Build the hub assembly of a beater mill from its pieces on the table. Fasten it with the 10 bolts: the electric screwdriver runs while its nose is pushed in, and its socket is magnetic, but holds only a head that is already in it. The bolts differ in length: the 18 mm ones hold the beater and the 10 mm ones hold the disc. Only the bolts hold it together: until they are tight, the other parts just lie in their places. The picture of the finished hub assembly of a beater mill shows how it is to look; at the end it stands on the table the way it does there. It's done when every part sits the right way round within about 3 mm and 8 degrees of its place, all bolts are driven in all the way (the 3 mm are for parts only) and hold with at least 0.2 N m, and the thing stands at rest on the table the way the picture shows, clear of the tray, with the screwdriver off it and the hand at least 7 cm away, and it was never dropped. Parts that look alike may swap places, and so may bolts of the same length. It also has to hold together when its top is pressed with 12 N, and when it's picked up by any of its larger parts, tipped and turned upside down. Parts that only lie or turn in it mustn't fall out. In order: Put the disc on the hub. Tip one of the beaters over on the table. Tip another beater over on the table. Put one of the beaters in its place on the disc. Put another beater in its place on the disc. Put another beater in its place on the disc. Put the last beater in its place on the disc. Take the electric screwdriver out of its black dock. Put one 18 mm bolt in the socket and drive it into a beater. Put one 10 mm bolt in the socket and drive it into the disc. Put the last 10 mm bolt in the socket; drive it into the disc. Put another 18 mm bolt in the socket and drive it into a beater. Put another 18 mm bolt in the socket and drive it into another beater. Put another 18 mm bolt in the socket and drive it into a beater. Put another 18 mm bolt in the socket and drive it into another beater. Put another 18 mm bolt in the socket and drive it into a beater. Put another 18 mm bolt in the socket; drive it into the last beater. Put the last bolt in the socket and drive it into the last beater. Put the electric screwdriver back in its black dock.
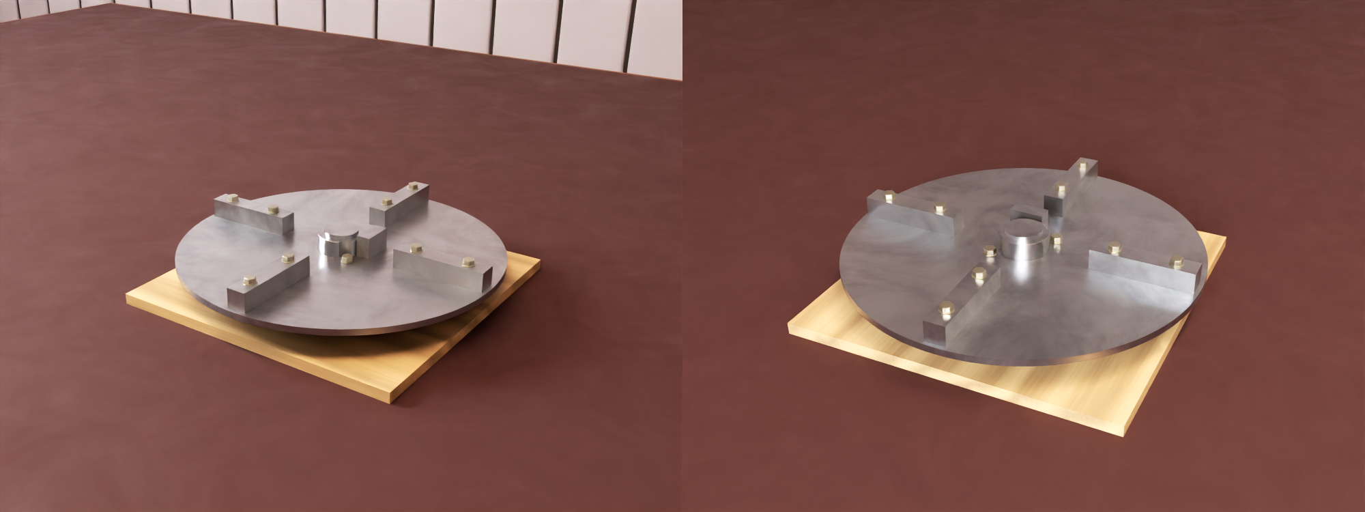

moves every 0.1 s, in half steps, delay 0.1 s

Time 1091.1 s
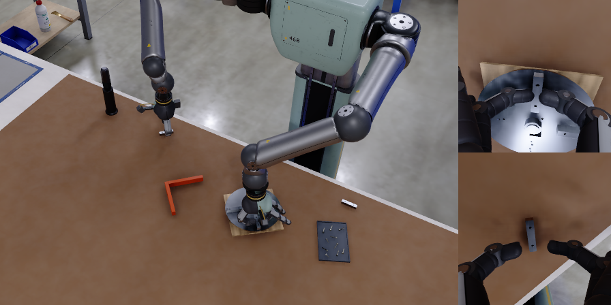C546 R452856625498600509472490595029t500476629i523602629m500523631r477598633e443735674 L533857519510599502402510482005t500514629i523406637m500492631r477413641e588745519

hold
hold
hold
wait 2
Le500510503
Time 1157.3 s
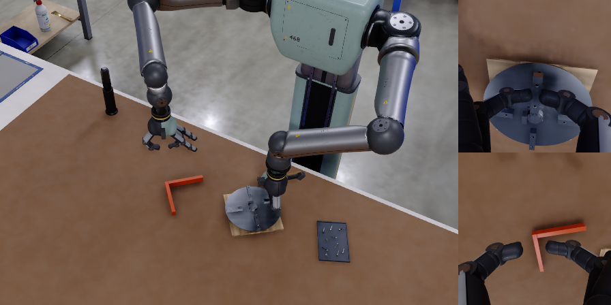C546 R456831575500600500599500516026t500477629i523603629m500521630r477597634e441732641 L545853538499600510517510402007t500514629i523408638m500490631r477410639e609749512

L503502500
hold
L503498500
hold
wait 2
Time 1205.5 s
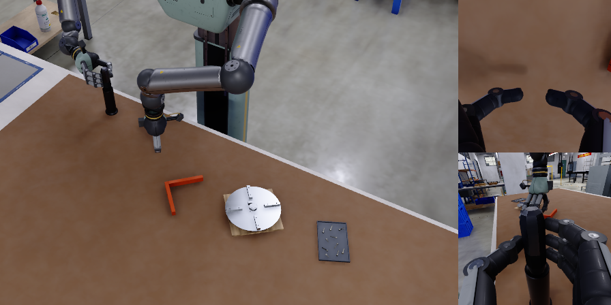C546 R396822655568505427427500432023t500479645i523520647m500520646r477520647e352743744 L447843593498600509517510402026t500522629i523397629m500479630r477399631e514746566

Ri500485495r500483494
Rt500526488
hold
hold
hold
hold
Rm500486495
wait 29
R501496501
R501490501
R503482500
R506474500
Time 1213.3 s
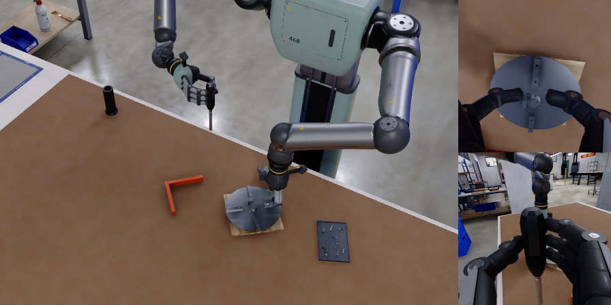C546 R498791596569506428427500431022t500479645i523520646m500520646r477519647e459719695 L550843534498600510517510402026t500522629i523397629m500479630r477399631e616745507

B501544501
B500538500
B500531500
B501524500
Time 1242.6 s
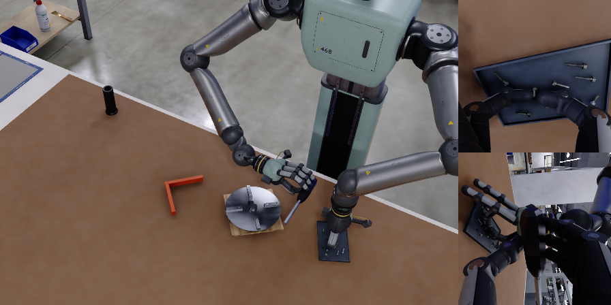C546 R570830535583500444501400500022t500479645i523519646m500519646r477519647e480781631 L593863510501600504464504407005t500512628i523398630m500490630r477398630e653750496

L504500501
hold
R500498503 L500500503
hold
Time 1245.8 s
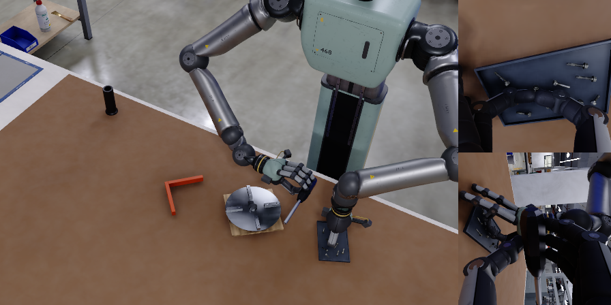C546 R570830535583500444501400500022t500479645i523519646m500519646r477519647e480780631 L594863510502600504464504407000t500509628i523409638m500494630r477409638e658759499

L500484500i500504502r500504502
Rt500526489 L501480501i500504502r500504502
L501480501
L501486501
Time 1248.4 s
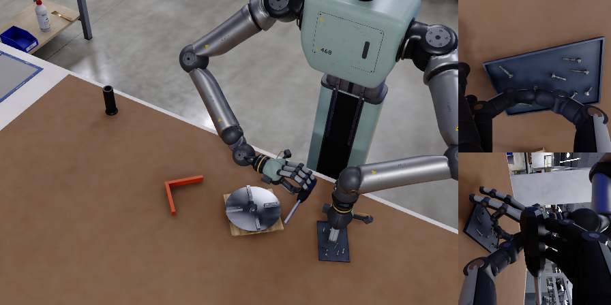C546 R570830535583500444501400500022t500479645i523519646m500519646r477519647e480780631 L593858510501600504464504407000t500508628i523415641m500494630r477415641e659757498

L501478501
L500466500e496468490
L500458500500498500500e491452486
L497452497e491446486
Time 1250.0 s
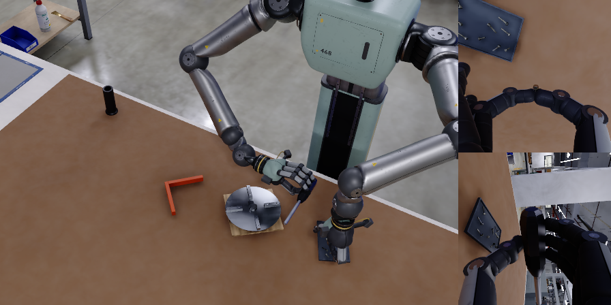C546 R570830535583500444500400500022t500479645i523519646m500519646r477519647e480779631 L583830472500600501527501404000t500508628i523415641m500494630r477415641e646729494

L497496480500490500500
L498494493499496501500
hold
hold
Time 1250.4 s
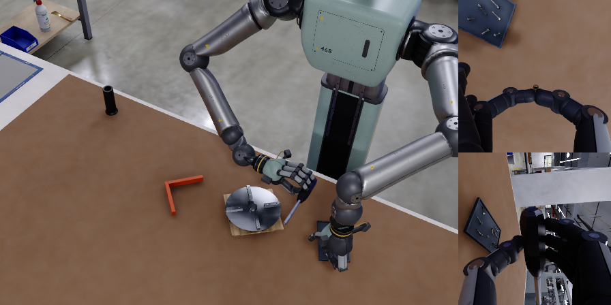C546 R570830535583500444501400500022t500479645i523519646m500519646r477519647e480780631 L581829468500600500534501406000t500508628i523415641m500494630r477415641e645730494

hold
Lt500497498
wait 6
L497498503500496500500
L492500503500488500500
L480500509500474500500e475502503
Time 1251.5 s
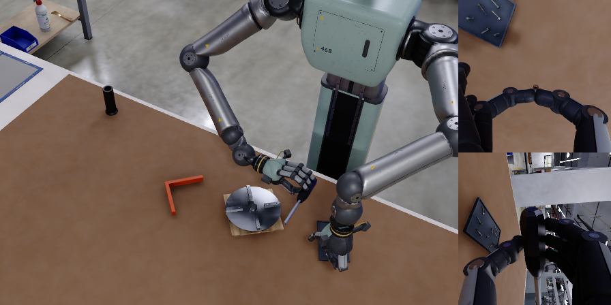C546 R570830535583500444501400500022t500479645i523519646m500519646r477519647e480780631 L581829468500600500535500406000t500508628i523415641m500494630r477415641e645730494

L469500515500458500500e463498506
Re500502497 L455500521500444500500
L448502525500436500500e446500510
Re494510500 L443502531500440500500
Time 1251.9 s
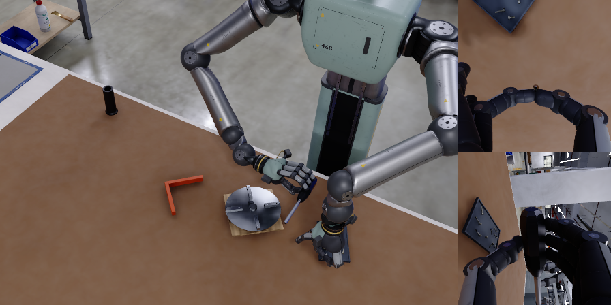C546 R570830535583500444501400500022t500479645i523519646m500519646r477519647e480781631 L573830471499600501565501424000t500508628i523415641m500494630r477415641e635731495

L436492533499452501500
L430500544500466500500e430502521
Re503502497 L433508550500484500500
L432500551500494500500
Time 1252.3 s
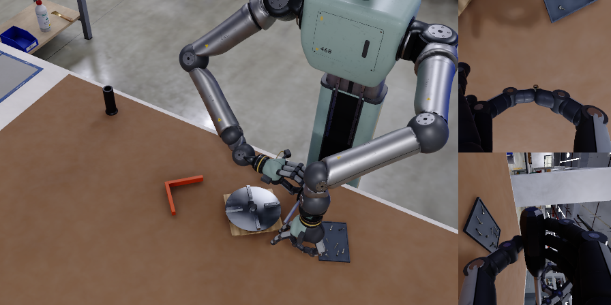C546 R570830535583500444501400500022t500479645i523519646m500519646r477519647e480781631 L558831479500600500586500448000t500508628i523415641m500494630r477415641e622730499

L440498551
R504502501500498500500 L457502550
R503496500 L475498540
L489500529
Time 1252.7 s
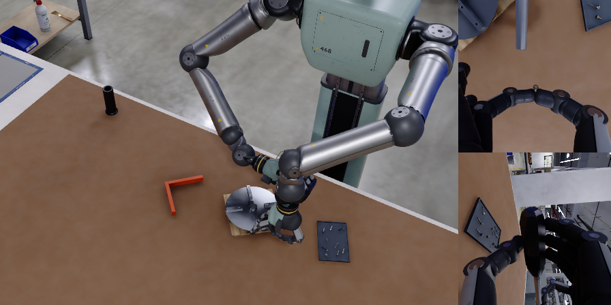C546 R570830535583500444500400500022t500479645i523519646m500519646r477519647e480780630 L547831488500600500586500449000t500508628i523415641m500494630r477415641e614731503

L498500520
L502498510
hold
hold
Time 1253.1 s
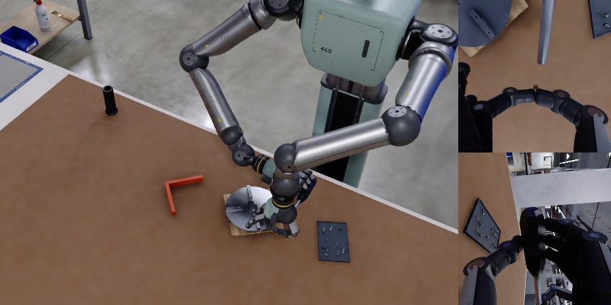C546 R570830535583500444500400500022t500479645i523519646m500519646r477519647e480780630 L545831492500600500586500449000t500508628i523415641m500494630r477415641e613731503

L504500501
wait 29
Lm500502499
hold
hold
hold
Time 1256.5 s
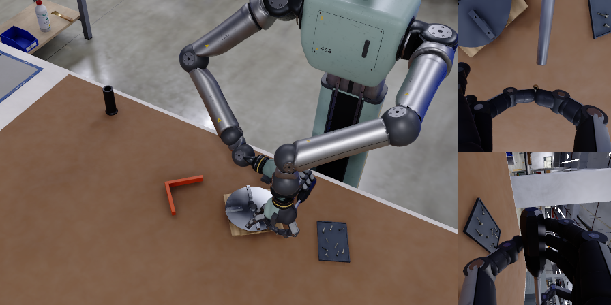C546 R570830535583500444500400500022t500479645i523519646m500519646r477519647e480780630 L545831492500600500586500449000t500508628i523415641m500494630r477415641e613731503

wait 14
Lt500498499m500504498
L504498504
L507498507
L513498512
L519498518
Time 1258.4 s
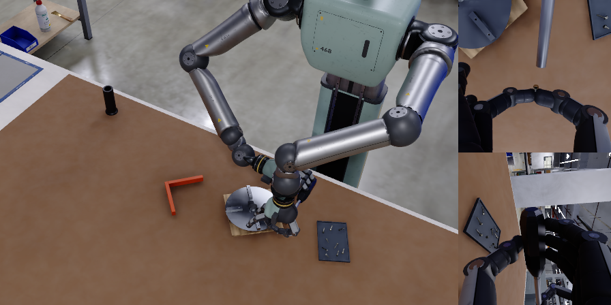C546 R570830535583500444500400500022t500479645i523519646m500519646r477519647e480780630 L546831493500600500586500449000t500508629i523415641m500494630r477415641e614731503

L519498521
L515498517
L512498511
L507498510
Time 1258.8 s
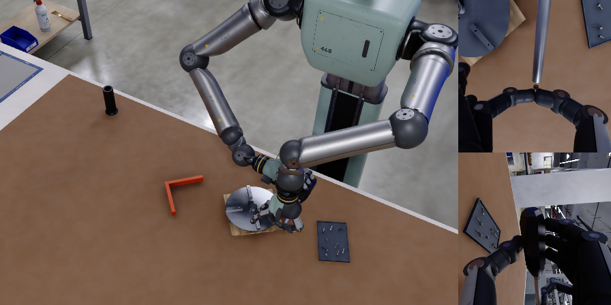C546 R570830535583500444500400500022t500479645i523519646m500519646r477519647e480780630 L549831497500600500586500449000t500508629i523415641m500494630r477415641e617731501

L507498510
L507498510
L507498510
L509498511
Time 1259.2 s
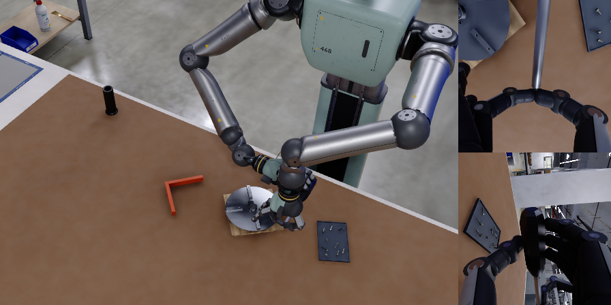C546 R570830535583500444500400500022t500479645i523519646m500519646r477519647e480780630 L550831498499600500586500449000t500508629i523415641m500494631r477415641e618731501

L509500511
Ri500486495 L509500511
L507500510
hold
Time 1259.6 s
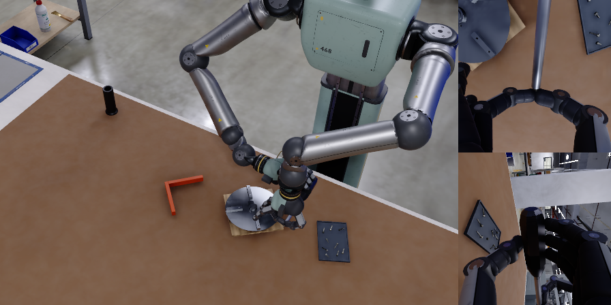C546 R570830536583500445500400500022t500479645i523519646m500519646r477519647e480780630 L551831499499600500586501450000t500509629i523415641m500494631r477415641e619731500

hold
Lt500497498
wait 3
L503498503
hold
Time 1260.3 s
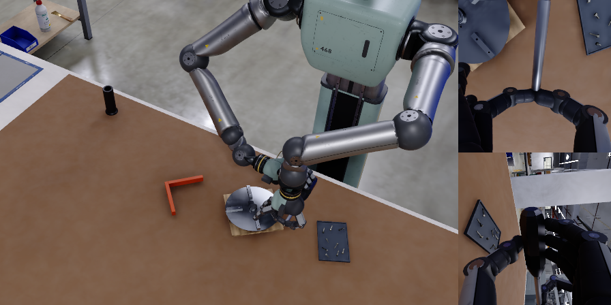C546 R570830536583500445500400500022t500479645i523519646m500519646r477519647e480780630 L551831499499600500586501450000t500509629i523415641m500494631r477415641e619731500

L501500501
hold
hold
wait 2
Le514584503
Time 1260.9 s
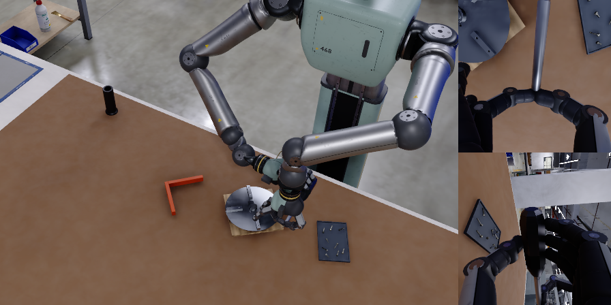C546 R570830536583500445500400500022t500479645i523519646m500519646r477519647e480780630 L550831499500600500586500449000t500509629i523415641m500494631r477415641e619731500

hold
L510502501
hold
Lt500498499i500499500m500503498r500499500
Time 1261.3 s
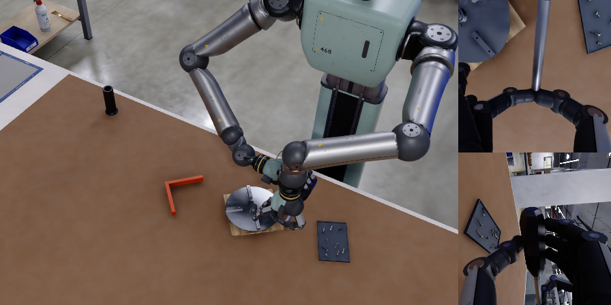C546 R570830535583500444500400500022t500479645i523519646m500519646r477519647e480780630 L550831499499600500586501449000t500508629i523415641m500494631r477415641e621742501

L503500506i500497499r500497499
Li500496498r500496498
L503500503i500496497r500496497
L501500499i500496497m500502499r500496497
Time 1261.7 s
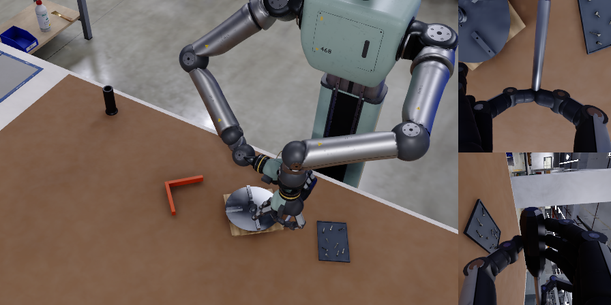C546 R570830536583500444500400500022t500479645i523519646m500519646r477519647e480780630 L550831499500600500586501449000t500508629i523413641m500494631r477413641e621742501

L498500493i500496497r500496497
L494500489t500499499i500496498r500496498
L493498485i500497498r500497498
L491498483
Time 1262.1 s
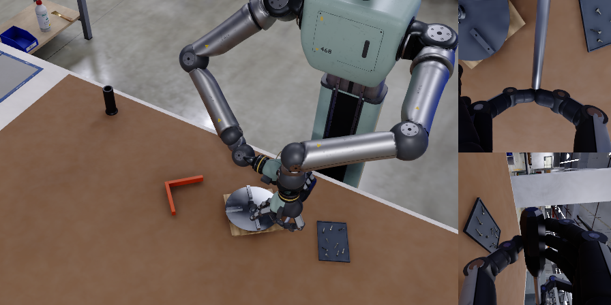C546 R570830535583500444500400500022t500479645i523519646m500519646r477519647e480780630 L549831497500600500586500449000t500508629i523408637m500494631r477408637e619742501

L491498483i500499499r500499499
L493498487
L497498492
L500498497t500499500
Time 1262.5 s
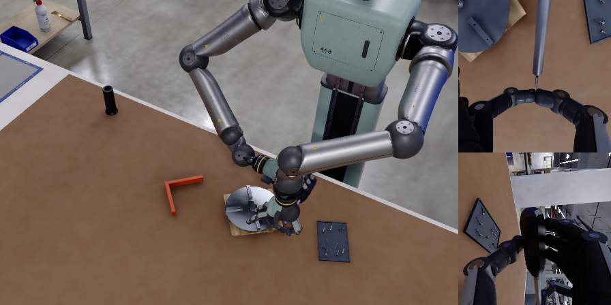C546 R570830535583500444500400500022t500479645i523519646m500519646r477519647e480780630 L547831494500600500586501449000t500508628i523406636m500495630r477406636e617741502

hold
hold
hold
Le500524506
hold
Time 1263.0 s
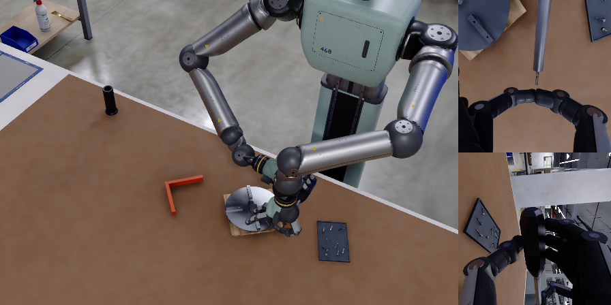C546 R570830535583500444500400500022t500479645i523519646m500519646r477519647e480780630 L547831493499600500586501449000t500508628i523406636m500495630r477406636e617743503

hold
hold
hold
hold
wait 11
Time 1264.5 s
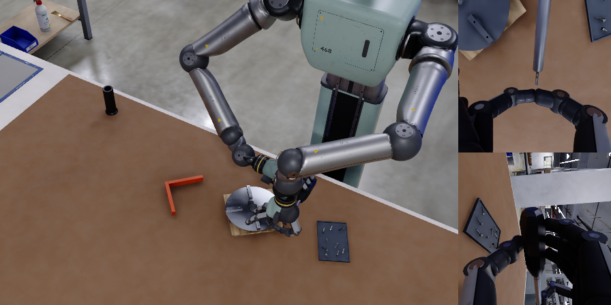C546 R570830535583500444500400500022t500479645i523519646m500519646r477519647e480780630 L547831493500600500586500449000t500508629i523406636m500495630r477406636e617744503

hold
hold
hold
hold
hold
hold
Rt500527487
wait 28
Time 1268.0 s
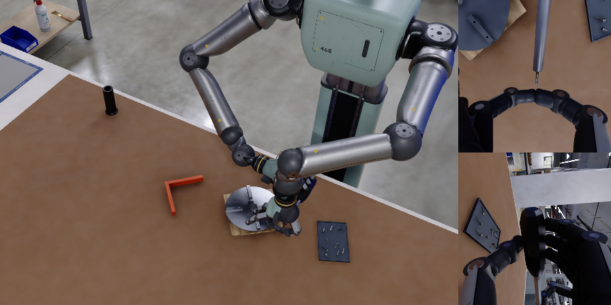C546 R570830535583500444500400500022t500479645i523519646m500519646r477519647e480780630 L547831493500600500586500449000t500508629i523406636m500495630r477406636e617744503

hold
hold
hold
hold
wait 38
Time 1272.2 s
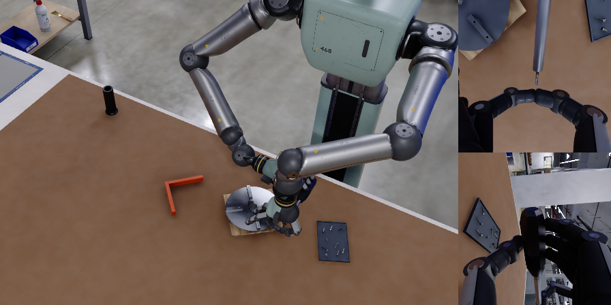C546 R570830535583500444500400500022t500479645i523519646m500519646r477519647e480780630 L547831493500600500586500449000t500508629i523406636m500495630r477406636e617744503

hold
hold
hold
hold
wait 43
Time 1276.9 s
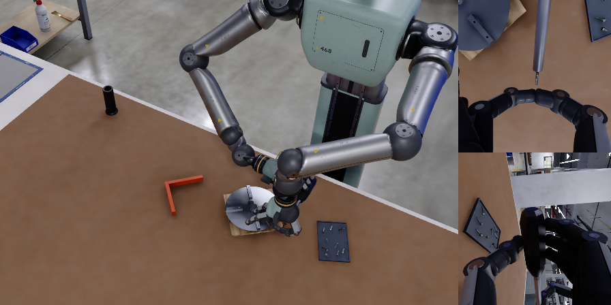C546 R570830535583500444500400500022t500479645i523519646m500519646r477519647e480780630 L547831493500600500586500449000t500508629i523406636m500495630r477406636e617744503

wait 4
R500494506501500499500 L504494498t500500499i500498499m500500499r500498499
R497488511508502494500 L505486491t500503500i500495496m500496500r500495496
R491476519517502488500 L518476481t500507500i500493494m500492500r500493494e510470490
R485462527528502482500 L533468471t500508501i500493494m500491501r500493494e524452481
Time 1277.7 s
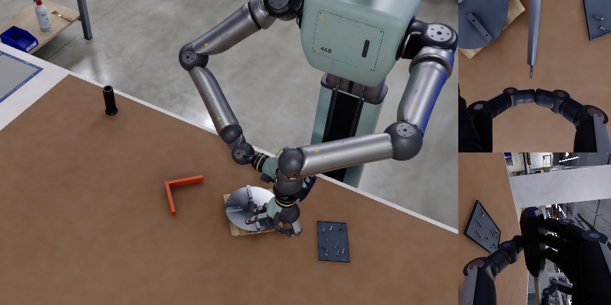C546 R569828537583500444497400496022t500479645i523519646m500519646r477519647e480779632 L547830492500600500586501449000t500509628i523403634m500494630r477403634e617743503

R477452533536500477500 L550470462i500495496r500495496e539448476
R468448536542502471500 L566478460e550454476
R463448533543502469500 L571488460500498500500m500499500e556458479
R461448529543502469500e483454544 L574496463500494500500e555460483
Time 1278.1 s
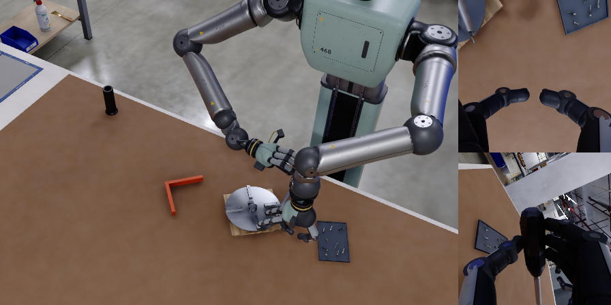C546 R561817544582501442476410464022t500479645i523519646m500519646r477519647e473770644 L561824483499600500586500450012t500516629i523397629m500486631r477397629e629730497

R460452525543502469500 L570506481500484500500e553470487
R454452519545502468500e489450534 L565512501500472503500e555478489
R449462515546502469500 L564528531501456501500
R445462508543502469500 L554530551501440501500
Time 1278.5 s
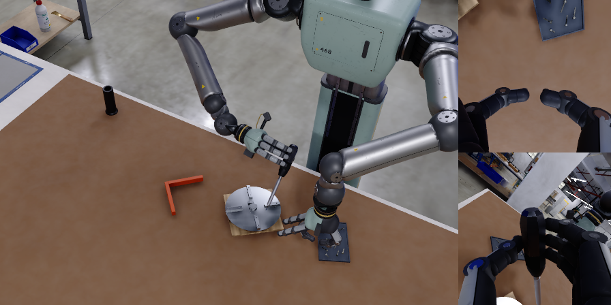C546 R551807548581503442457435438022t500479645i523519646m500519646r477519647e470760653 L574827483499600500595501469012t500516629i523397629m500486631r477397629e642726494

R442476506546502469500 L550540567501432501500
R439482500545502468500 L543538574500428503500e544538498
R438490499543502469500 L540538574500430503500
R438498499542502471500 L537540566500436503500
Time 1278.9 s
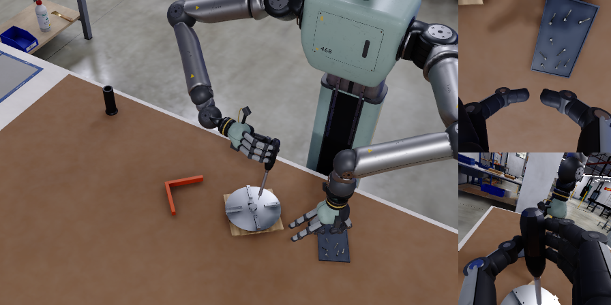C546 R539805549581504442446466423022t500479645i523519646m500519646r477519647e469755657 L583835496497600499599503514012t500516629i523397629m500486631r477397629e650733493

R442502497538502475500 L532542553500446503500
R456510497529500481500 L525546538500462500500
R476510496517500488500e500500489 L516550521500478500500
R489510497508500494500 L509554508500490500500
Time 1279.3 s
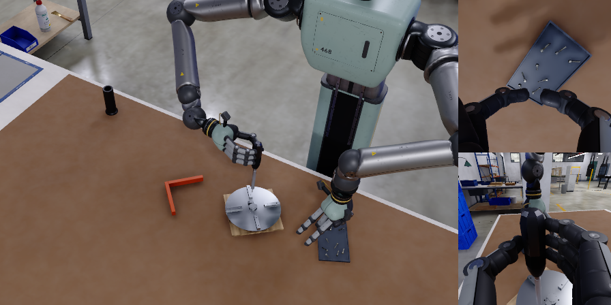C546 R527806548581506442442497418022t500479645i523519646m500519646r477519647e469754657 L588846506497600498588504548012t500516629i523397629m500486631r477397629e655743495

L504552501
L504548501
R504498501500502500500 L503532500
L503520500
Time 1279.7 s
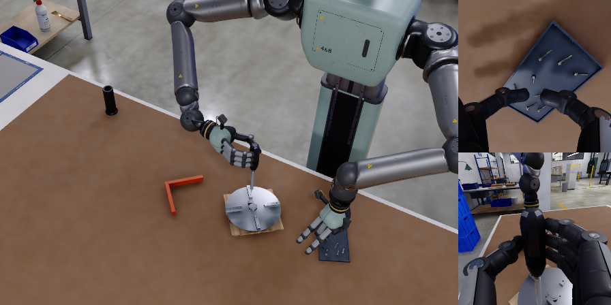C546 R527807547582506442442498418022t500479645i523519646m500519646r477519647e469754656 L589856507497600498587503549012t500516629i523397629m500486631r477397629e654748496

L504510501
hold
hold
hold
hold
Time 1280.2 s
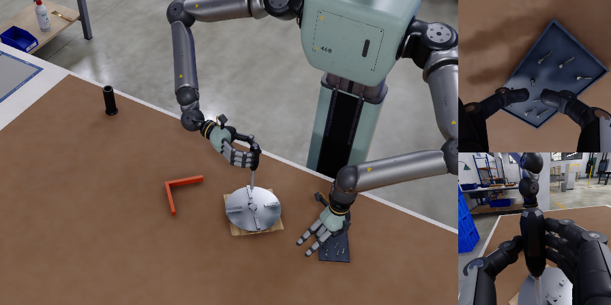C546 R527807547581506442442498419022t500479645i523519646m500519646r477519647e469754657 L589858507497600498587503549012t500516629i523397629m500486631r477397629e654750496

hold
hold
hold
hold
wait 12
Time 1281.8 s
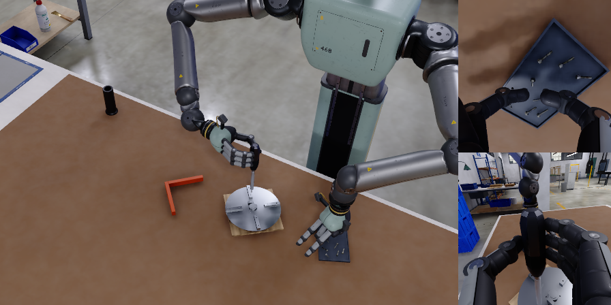C546 R527807547581506442442498419022t500479645i523519646m500519646r477519647e469754657 L589858507497600498587504549012t500516629i523397629m500486631r477397629e654750496

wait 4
Rt500527488
hold
hold
hold
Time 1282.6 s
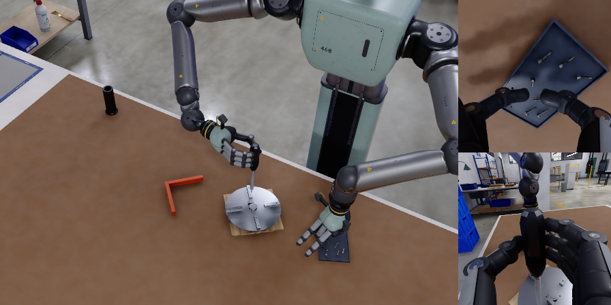C546 R527807547581506442442498419022t500479645i523519646m500519646r477519647e469754657 L589858507497600498587504549012t500516629i523397629m500486631r477397629e654750496

hold
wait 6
R500500503
R497504503
R499508501
